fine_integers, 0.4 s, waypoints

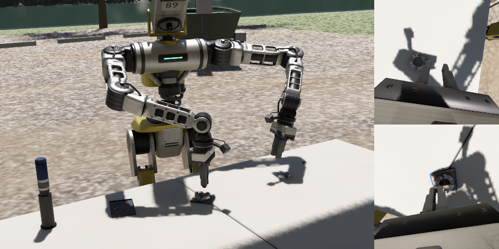R 458 -1 815, 0 2 -100, 79 -61 -1, 7. L 347 329 833, 0 -27 -96, -100 0 0, 28. Base. Camera 1839 -477 1435, -92 28 -27, 30 95 -3
45760,-68,81482,-28048,-13815,-133,675,34665,32868,83332,20696,-20792,2892,2808,0,0,0

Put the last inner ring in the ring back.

45732,-177,80590,-28066,-14105,30,0,32421,41978,82536,21600,-21699,1182,2808,-3,-3,-2
